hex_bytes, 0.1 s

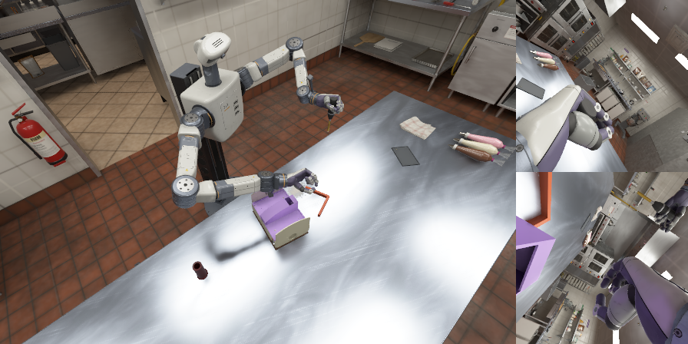R 195 850 643, 84 17 -51, 52 0 86, 3, tips 18 34 106, 18 60 108, 7 43 74, -10 40 66, -21 39 59. L 324 692 969, 16 -3 -99, -99 5 -17, 0, tips 18 -29 123, 22 -41 122, 6 -41 122, -10 -39 74, -22 -37 72. Base. Camera 1075, -5 75 66, 100 7 0

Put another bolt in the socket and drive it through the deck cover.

800800800800800800F76800800800800800800800800800800800800800800800800800800800800800FFF8008008008008008008008008008008008008008008007886DD7F1
